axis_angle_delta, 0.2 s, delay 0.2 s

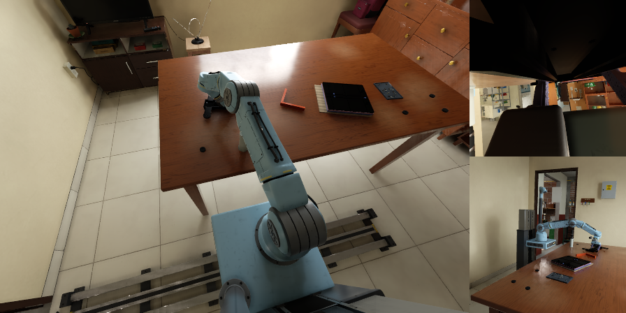R 707 -1 18, -21 -61 -76, 95 -31 -1, 72. Base. Camera 9 168 670, 52 -13 -84, -24 -97 0

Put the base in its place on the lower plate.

position: 0.0 -0.1 -0.1; rotation: 0.36 -0.92 0.18 0.3
base: 0.0 0.0 0.0
